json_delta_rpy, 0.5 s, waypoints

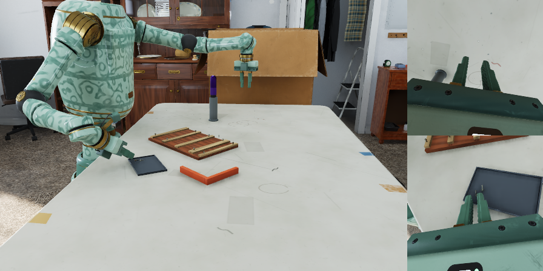R 278 -424 35, 41 67 -62, 86 -52 0, 10. L 650 298 152, 0 0 -100, 97 -26 0, 26. Base. Camera 682 -1514 458, -13 94 -30, 99 13 -1

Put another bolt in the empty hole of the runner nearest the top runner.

{"right": {"position": {"x": 12.7, "y": 19.1, "z": -14.3}, "rotation": {"roll": 0.2, "pitch": 0.0, "yaw": 2.0}}, "left": {"position": {"x": 0.4, "y": 0.1, "z": -0.3}, "rotation": {"roll": 0.2, "pitch": 0.2, "yaw": -0.5}}, "base": {"forward": 0.0, "left": 0.5, "turn_left": 0.0}}
